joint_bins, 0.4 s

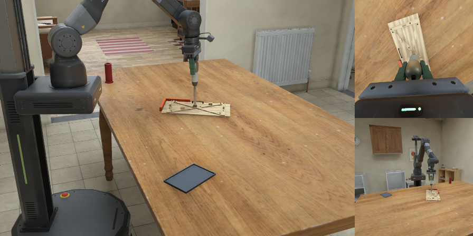R joints -22 47 85 -4 45 46, 584 130 952, 9 -2 -100, -35 -94 -1, 34. Torso joints 537. Base. Camera 452 -1508 1420, 3 92 -39, 100 -3 0

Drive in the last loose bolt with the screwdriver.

126 129 130 130 126 129 3 128 128 128 128
